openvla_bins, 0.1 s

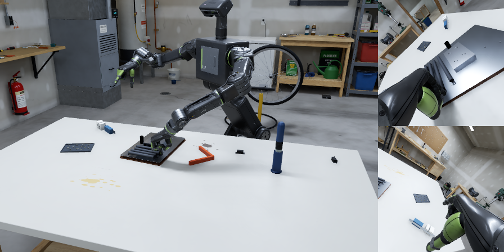R -368 -236 1879, -23 97 10, -62 -7 -78, 72, tips 15 -12 123, 15 106 123, 6 43 75, -10 40 66, -21 39 59. L -130 127 1561, 0 93 37, 93 14 -34, 0, tips 21 -44 81, 17 -47 124, 6 -43 74, -10 -41 66, -22 -39 59. Base. Camera 1476, 0 -93 -36

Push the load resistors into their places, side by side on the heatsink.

128 128 128 128 128 128 192 128 128 128 128 128 128 128 128 128 128 128 128 128 128 128 127 127 129 128 128 128 0 128 128 128 128 128 128 128 128 128 128 128 128 128 128 128 128 128 128
